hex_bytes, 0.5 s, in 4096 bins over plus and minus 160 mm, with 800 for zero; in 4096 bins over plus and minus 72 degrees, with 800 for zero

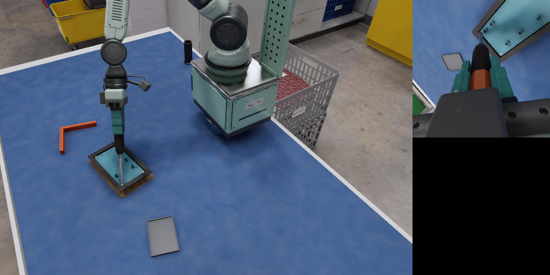R -266 656 728, -1 87 -49, -9 48 87, 27. Camera 1602, 0 69 72, 100 0 0

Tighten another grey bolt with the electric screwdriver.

8007FF801800800800FFF
